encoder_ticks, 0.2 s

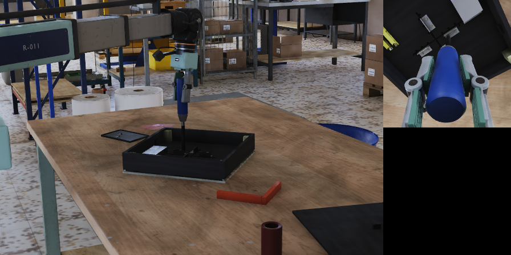R joints -28 91 159 159 1 -98 14, 709 352 201, -13 -4 -99, -25 97 -1, 31. Torso joints 685. Base. Camera 16 -1396 583, 37 90 -25, 92 -39 -2
1731,3082,159,159,2057,929,2203,31,685,0,0,2048

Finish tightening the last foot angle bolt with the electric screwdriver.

1730,3083,159,159,2057,929,2204,22,685,0,0,2048
